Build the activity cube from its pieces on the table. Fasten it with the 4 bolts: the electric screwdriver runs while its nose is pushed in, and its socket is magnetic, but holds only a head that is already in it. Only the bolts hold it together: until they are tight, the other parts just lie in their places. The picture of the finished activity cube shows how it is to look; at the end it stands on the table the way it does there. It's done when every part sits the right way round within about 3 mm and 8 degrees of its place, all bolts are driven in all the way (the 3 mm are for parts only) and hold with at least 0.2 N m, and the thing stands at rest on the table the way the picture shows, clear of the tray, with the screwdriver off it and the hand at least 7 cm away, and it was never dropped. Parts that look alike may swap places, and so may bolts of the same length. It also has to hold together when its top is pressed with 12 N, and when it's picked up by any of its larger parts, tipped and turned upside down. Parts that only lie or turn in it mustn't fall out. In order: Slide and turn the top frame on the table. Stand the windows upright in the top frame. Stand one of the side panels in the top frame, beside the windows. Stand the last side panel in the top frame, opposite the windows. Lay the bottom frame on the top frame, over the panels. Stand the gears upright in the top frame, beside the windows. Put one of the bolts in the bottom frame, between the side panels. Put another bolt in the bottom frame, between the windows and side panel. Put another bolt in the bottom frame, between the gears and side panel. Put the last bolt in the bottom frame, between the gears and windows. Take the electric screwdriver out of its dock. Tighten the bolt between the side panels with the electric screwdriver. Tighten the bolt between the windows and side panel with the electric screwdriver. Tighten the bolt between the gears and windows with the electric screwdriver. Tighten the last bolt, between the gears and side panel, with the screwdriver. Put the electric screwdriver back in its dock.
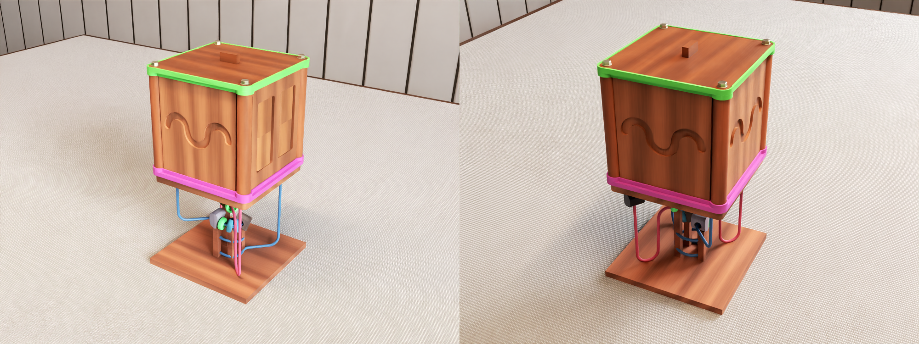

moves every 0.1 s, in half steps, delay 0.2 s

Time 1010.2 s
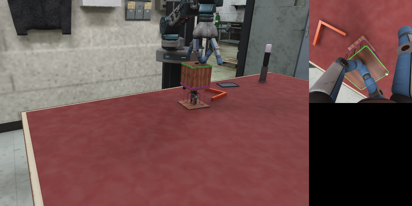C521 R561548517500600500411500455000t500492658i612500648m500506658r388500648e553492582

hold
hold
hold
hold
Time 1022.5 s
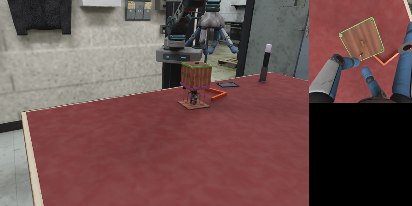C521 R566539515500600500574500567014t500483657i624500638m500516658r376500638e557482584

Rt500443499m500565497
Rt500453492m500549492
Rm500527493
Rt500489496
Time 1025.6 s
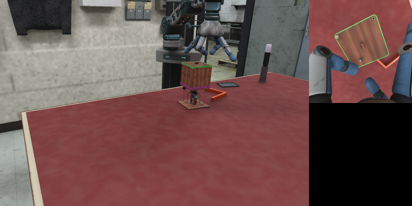C521 R566547515500600500574500567021t500484628i624500638m500524628r376500638e555491582

R500508500t500509493i496500504m500492491r504500503
R500506500t500512491i493500506m500488487r507500506
R500504500t500507494i493500506m500490491r507500506
R500502500t500502499i493500505m500495498r507500505
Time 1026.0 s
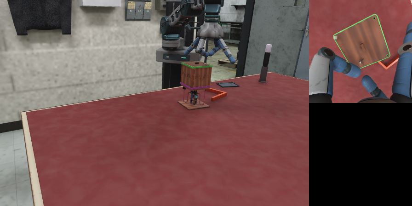C521 R566549515500600500574500567010t500487626i624500639m500516625r377500639e554493582

R500502500t500492508i506500495m500503507r494500494
Rt500493507r492500493
Rm500504507
Rt500498501
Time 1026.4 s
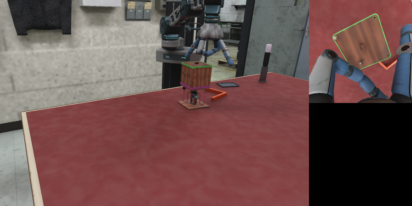C521 R566550515500600500574500567000t500492623i617500644m500509620r384500645e554494582

hold
hold
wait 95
R497498498499500502500
R494492491
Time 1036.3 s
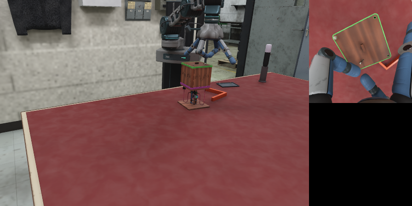C521 R566550515500600500574500567007t500487627i624500638m500513627r376500638e554494582

R494488488500500503500e500474500
R494486488500500503500e498462503
R496484492e499460509
R500482497e500460510
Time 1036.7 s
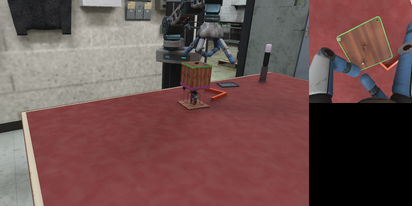C521 R565548513498600500574501567007t500487627i624500638m500513627r376500638e554491582

R504484505e501464513
R508486510500500497500e500468514
R506492512501500496500
R506494509e500486510
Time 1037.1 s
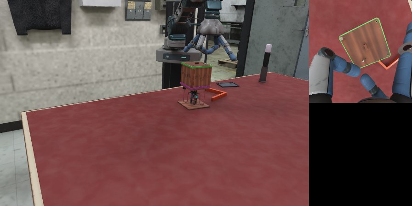C521 R565545513498600500574502567007t500487627i624500638m500513627r376500638e555482584

hold
R502500501
hold
hold
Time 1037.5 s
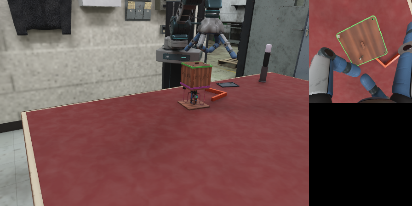C521 R566544515500600500574500567007t500487627i624500638m500513627r376500638e555479586

hold
R500502500
R498504499
R498508499
R499514502
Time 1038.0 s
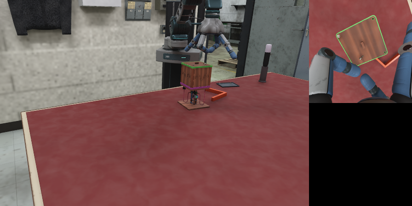C521 R566545514500600500574500567007t500487627i624500638m500513627r376500638e555479586

R499518502
R500518500498500499500
R500516500
R500510500
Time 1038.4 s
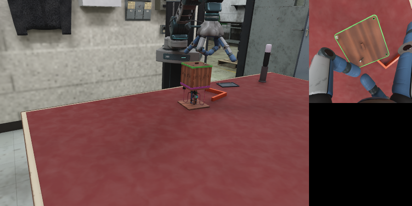C521 R566548514500600500574500567007t500487627i624500638m500513627r376500638e555479586

hold
R500502500
hold
hold
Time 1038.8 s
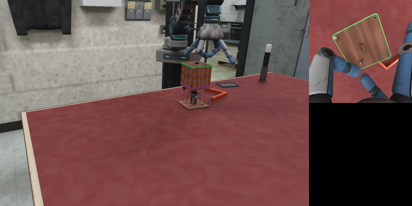C521 R566550515500600500574500567007t500487627i624500638m500513627r376500638e554479586

hold
R500498500e493502500
hold
hold
hold
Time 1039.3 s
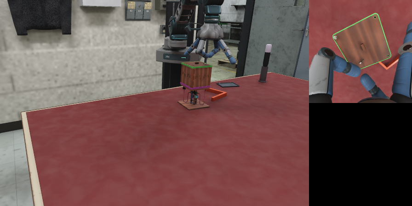C521 R566550514500600499574500567007t500487627i624500638m500513627r376500638e554479586

hold
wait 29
R497506500
R493514503500502500500
R490522503
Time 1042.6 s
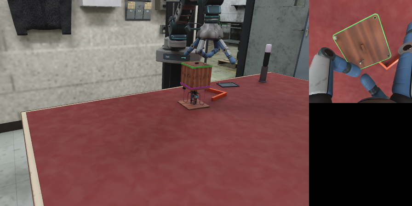C521 R566550514500600499574500567007t500487627i624500638m500513627r376500638e554479586

R487528505
R489526505
R493520503
R499512502
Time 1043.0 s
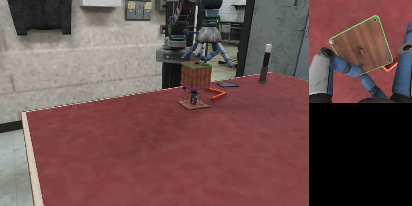C521 R564554515500600500575500566007t500487627i624500638m500513627r376500638e552479586

R500508500
hold
hold
R500502500
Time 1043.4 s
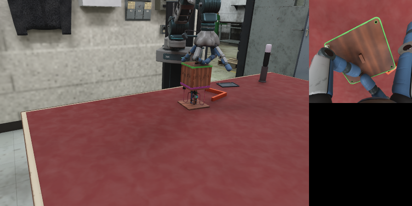C521 R563557515500600499575500566007t500487627i624500638m500513627r376500638e552479586

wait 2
Rt500500501
Rt500505501m500496501
hold
Rt500505500m500495500
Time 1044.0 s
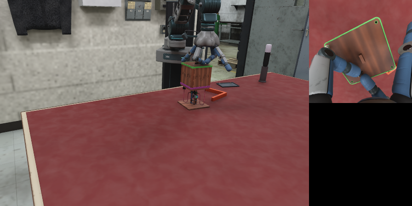C521 R563557515500600499575500566007t500487627i624500638m500513627r376500638e552479586

Rt500501500m500499500
Ri499500501r502500501
Rm500499500r502500502
Rr502500502
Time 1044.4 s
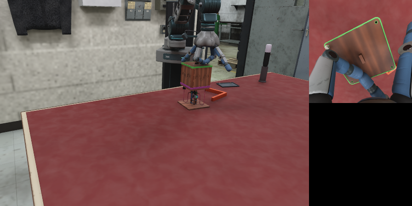C521 R563557515500600499575500566000t500493627i624500638m500508627r377500638e552479586

Ri499500501r502500502
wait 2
Rt500501500r501500501
hold
Rt500502499i497500503m500498498r505500504
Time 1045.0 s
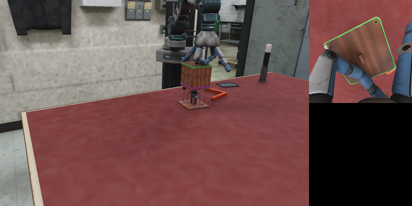C521 R563557516500600499575500566000t500492627i622500640m500508627r379500641e552479586

Ri495500505r506500505
Ri494500505m500497498r507500505
Rt500502498i494500505r507500505
Ri494500505m500497498r507500505
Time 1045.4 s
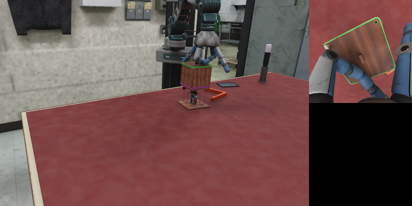C521 R563557515500600499575500566000t500493627i619500643m500508626r384500645e552479586

R500496500t500502499i494500504r507500505
R500492500i496500503r507500505
R500488500i496500503r505500503
R500484500i495500503r501500500
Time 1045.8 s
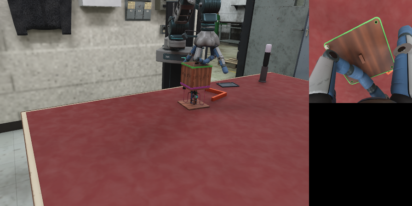C521 R563557515500600500575500566000t500494627i611500648m500507626r392500651e552479586

R500480500i498500501r498500499
R500478500r501500501
R500480500i497500502
R500484500i495500503r499500499
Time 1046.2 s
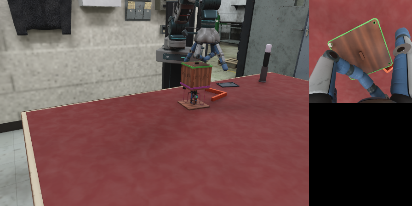C521 R564554515500600499575500566000t500494627i607500651m500507627r394500652e552478586

R500490500i496500502r496500497
R498494499r496500498
Ri498500501r502500501
R499500502i497500502r503500502
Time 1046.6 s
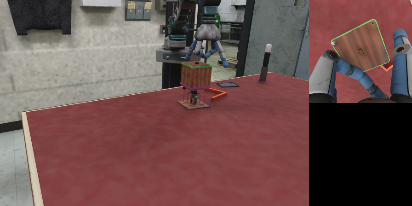C521 R564550515500600499575500566000t500494627i603500653m500507627r393500651e552478587

Ri496500502r501500501
Ri498500501r501500501
Rr499500499e487506498
Ri499500500r497500498
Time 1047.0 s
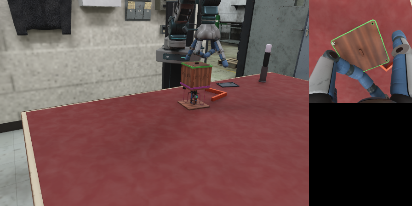C521 R563550516500600499575500566000t500494627i600500655m500507627r394500652e552477587

hold
Ri499500500
Ri498500501
hold
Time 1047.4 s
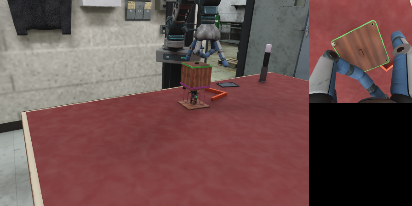C521 R563550516500600499575500566000t500494627i599500655m500507627r392500651e550478587

hold
R500500500500502500500
R500496500500508500500
R497492500500518500500
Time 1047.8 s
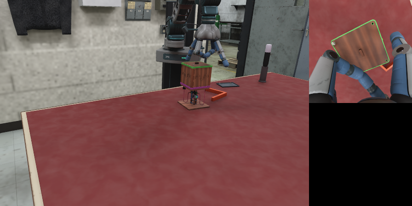C521 R563550516500600499575500566000t500494627i597500656m500507627r391500651e550478587

R497486500500530500500
R494482501500542500500
R494480501500550500500
R493480503500554500500
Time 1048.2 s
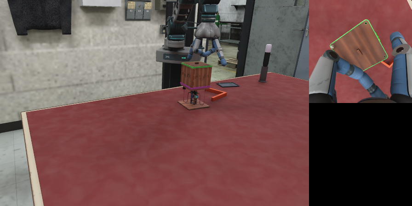C521 R563548516500600499585500552000t500494627i597500656m500507627r391500651e550478587

R493484503502554501500
R490488503502554501500
R489492502500556500500
R492494501500556500500
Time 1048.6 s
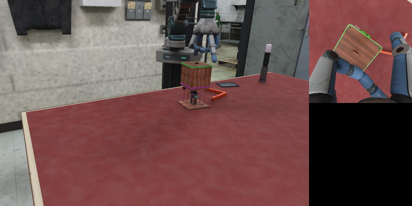C521 R562545516500600500599500515000t500494627i597500656m500507627r391500651e551477588

R492498501500554500500
R492502501500554500500
R489504502500554500500
R492508501500554500500
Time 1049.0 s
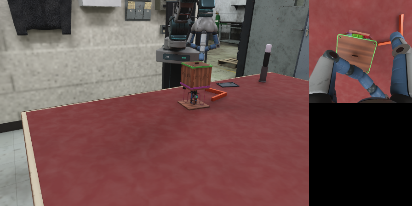C521 R560544516500600500596500474000t500494627i597500656m500507627r391500651e551476588

R492512501500556500500
R492516501500556500500
R492522501500556500500
R493526500500554500500
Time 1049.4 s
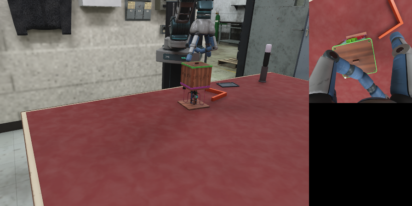C521 R558546517500600500577500437000t500494627i597500656m500507627r391500651e551475589

R493524500500548500500
R494520501500540500500
R497516500500530500500
R498510499500518500500
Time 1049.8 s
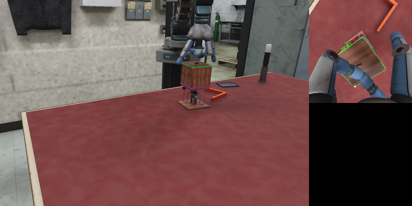C521 R556550517500600500551500414000t500494627i597500656m500507627r391500651e551476588

R498504499500508500500
hold
hold
hold
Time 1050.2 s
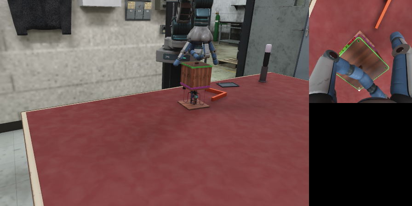C521 R556553517500600500537500407000t500494627i597500656m500507627r391500651e551476588

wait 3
R499502502
R499504502
R499506502
R500510500
R500510500
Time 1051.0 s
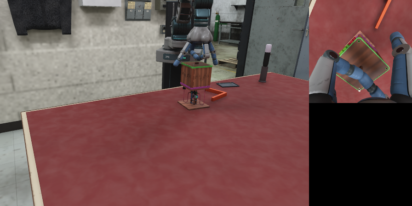C521 R556553517500600500537500407000t500494627i597500656m500507627r391500651e551476588

R500508500
hold
hold
hold
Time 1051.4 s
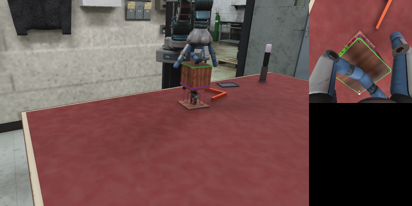C521 R556555517500600500537500407000t500494627i597500656m500507627r391500651e551476588

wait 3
R499500502t500503497i503500498m500495495r498500498
Rt500506494i506500497m500490490r496500497
R499500502t500509490i504500498m500485484r498500499
Rt500508492i501500500m500487487r504500502
Rt500505495m500492492r504500502
Rt500501499m500499498r501500500
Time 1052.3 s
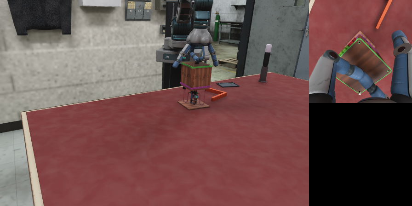C521 R556555517500600500537500407000t500494626i601500654m500506626r389500648e551476588

Rt500498500m500502500r497500498
Rt500496500m500504500
Rt500492500i503500498m500508500r496500498
Rt500493501i512500493m500507501r492500494
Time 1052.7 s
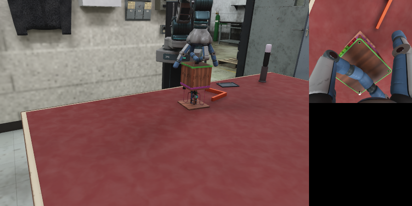C521 R555555517500600500537500407000t500494626i601500655m500507626r391500650e551476588

Ri517500488r490500493
Ri516500488
Ri511500492r494500495
R498500499500500497500i507500494r496500496
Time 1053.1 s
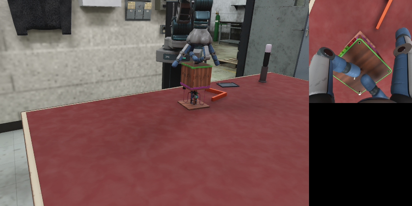C521 R556555517500600500537500407008t500486627i608500651m500514627r385500646e551476588

R497502498502500494500i504500496r497500497
R492502497504500491500r498500498
R491504496504500491500i501500499
R492504497503500492500i501500499
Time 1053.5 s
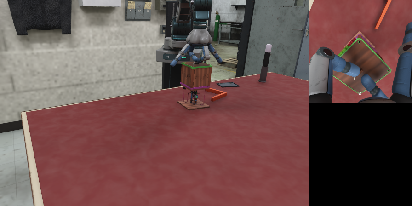C521 R555555517502600500537500407010t500485627i623500639m500515627r377500639e550477587

R496506499502500494500
R498506499501500496500
hold
hold
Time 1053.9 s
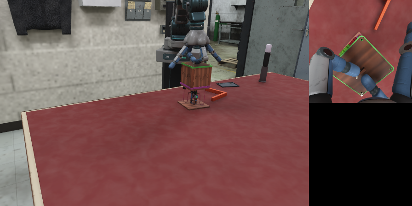C521 R554556516506600503537500407010t500485627i624500638m500515627r376500639e546479585

hold
hold
hold
Re484496498
hold
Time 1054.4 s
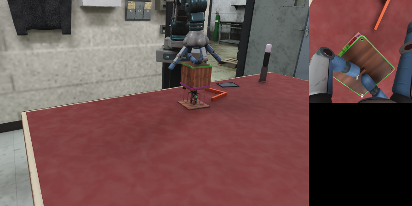C521 R554557516508600503537500407010t500485627i624500638m500515627r376500639e545480585

hold
hold
R502500501
R497500500
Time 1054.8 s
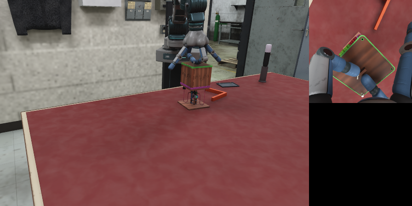C521 R554557516508600503537500407010t500485627i624500638m500515627r376500639e543479585

hold
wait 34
Rt500494500m500506500
R500498500499500502500t500492500m500508500
R500496500497500505500
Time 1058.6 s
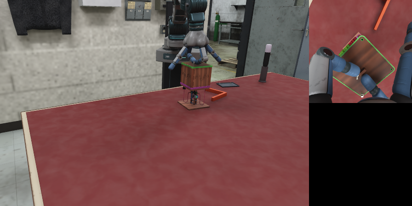C521 R554557516508600503537500407010t500485627i624500638m500515627r376500639e543479585

R502492501496500509500
R502490501496500512500
R502494501496500509500
R500496500
